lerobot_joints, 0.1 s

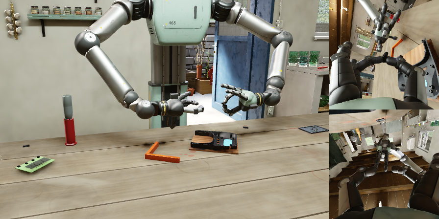R joints 54 45 -113 86 24 49 -29, 439 -27 926, 0 100 0, -100 0 9, 31, tips 0 -25 129, 23 103 129, 0 23 131, -23 103 129. L joints 47 53 -98 88 4 52 63, 440 79 924, -1 -100 -6, -33 6 -94, 6, tips 0 13 129, 23 -78 145, 0 -10 131, -23 -77 146. Torso joints 827. Base. Camera 1482 -482 1211, -93 27 -26, 28 96 0
{"right_j1.pos": 53.7, "right_j2.pos": 44.7, "right_j3.pos": -112.8, "right_j4.pos": 85.9, "right_j5.pos": 24.4, "right_j6.pos": 48.6, "right_j7.pos": -28.9, "right_grip.pos": 25, "right_thumb_x.pos": 0.0, "right_thumb_y.pos": -25.4, "right_thumb_z.pos": 129.2, "right_index_x.pos": 23.0, "right_index_y.pos": 102.7, "right_index_z.pos": 128.9, "right_middle_x.pos": 0.0, "right_middle_y.pos": 23.4, "right_middle_z.pos": 130.6, "right_ring_x.pos": -23.0, "right_ring_y.pos": 102.8, "right_ring_z.pos": 128.9, "left_j1.pos": 47.2, "left_j2.pos": 52.5, "left_j3.pos": -97.6, "left_j4.pos": 88.0, "left_j5.pos": 3.5, "left_j6.pos": 52.5, "left_j7.pos": 63.1, "left_grip.pos": 5, "left_thumb_x.pos": 0.0, "left_thumb_y.pos": 13.3, "left_thumb_z.pos": 129.3, "left_index_x.pos": 23.0, "left_index_y.pos": -78.0, "left_index_z.pos": 145.4, "left_middle_x.pos": 0.0, "left_middle_y.pos": -10.5, "left_middle_z.pos": 130.9, "left_ring_x.pos": -23.0, "left_ring_y.pos": -77.2, "left_ring_z.pos": 145.5, "t1.pos": 826.7, "forward.pos": 0.0, "left.pos": 0.0, "turn_left.pos": 0.0}

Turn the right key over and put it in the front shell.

{"right_j1.pos": 53.3, "right_j2.pos": 42.3, "right_j3.pos": -112.2, "right_j4.pos": 86.0, "right_j5.pos": 23.9, "right_j6.pos": 46.2, "right_j7.pos": -29.4, "right_grip.pos": 25, "right_thumb_x.pos": 0.0, "right_thumb_y.pos": -25.0, "right_thumb_z.pos": 129.0, "right_index_x.pos": 23.0, "right_index_y.pos": 103.0, "right_index_z.pos": 128.7, "right_middle_x.pos": 0.0, "right_middle_y.pos": 23.3, "right_middle_z.pos": 130.7, "right_ring_x.pos": -23.0, "right_ring_y.pos": 103.0, "right_ring_z.pos": 128.7, "left_j1.pos": 44.5, "left_j2.pos": 48.5, "left_j3.pos": -95.0, "left_j4.pos": 86.6, "left_j5.pos": 5.3, "left_j6.pos": 51.7, "left_j7.pos": 63.9, "left_grip.pos": 0, "left_thumb_x.pos": 0.0, "left_thumb_y.pos": 6.4, "left_thumb_z.pos": 125.2, "left_index_x.pos": 23.0, "left_index_y.pos": -78.6, "left_index_z.pos": 144.8, "left_middle_x.pos": 0.0, "left_middle_y.pos": 0.4, "left_middle_z.pos": 124.8, "left_ring_x.pos": -23.0, "left_ring_y.pos": -77.1, "left_ring_z.pos": 145.6, "t1.pos": 826.7, "forward.pos": 0.0, "left.pos": 0.0, "turn_left.pos": 0.0}
